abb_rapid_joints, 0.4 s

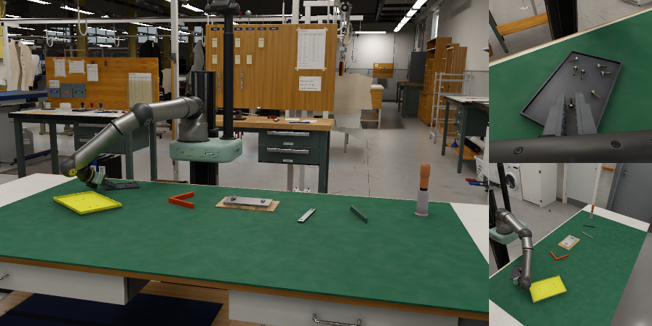R joints 12 86 -40 58 27 108 -24, 425 -243 17, -79 39 -47, 44 90 0, 11. Torso joints 540. Base. Camera 2297 805 532, -95 -23 -20, -24 97 1
MoveAbsJ [11.8,85.9,-39.6,58.4,26.6,108.4,-24.0], vmax, fine, tool0;
g_MoveTo 11.1;
Set_torso [539.5];
Set_base [0.0,0.0,0.0];

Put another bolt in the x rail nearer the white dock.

MoveAbsJ [11.8,85.8,-39.6,58.5,26.6,108.2,-24.0], vmax, fine, tool0;
g_MoveTo 0.1;
